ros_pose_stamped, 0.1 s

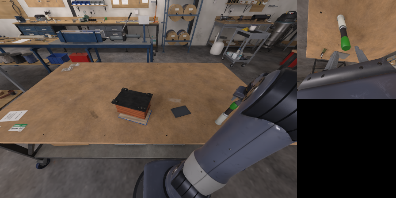R 431 -396 262, 37 -32 -87, 68 74 2, 54. Base. Head 0 45. Camera 22 152 698, 70 0 -71, 0 -100 0
pose: {position: {x: 0.4308, y: -0.3963, z: 0.2623}, orientation: {x: 0.354, y: 0.900, z: -0.084, w: 0.239}}
gripper: {position: 0.0536}
base: {forward: 0.0000, left: 0.0000, turn_left: 0.000}
head: {pan: -0.001, tilt: 0.792}

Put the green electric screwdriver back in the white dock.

pose: {position: {x: 0.4271, y: -0.3925, z: 0.2760}, orientation: {x: 0.354, y: 0.900, z: -0.083, w: 0.238}}
base: {forward: -0.0001, left: 0.0001, turn_left: 0.000}
